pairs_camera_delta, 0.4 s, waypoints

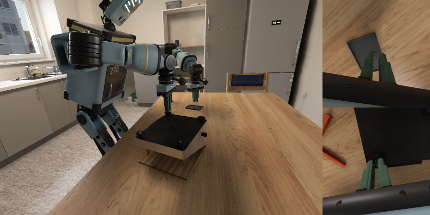R 31 5 756, 7 94 34, -43 33 -84, 8. L 238 -52 1127, 7 94 33, -90 20 -38, 12. Base. Camera 419, -7 -94 -34

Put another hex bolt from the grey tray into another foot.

R: position x=+0 y=+4 z=+2 grip=-8 | base forward=+0 left=+0 turn_left=+0.0
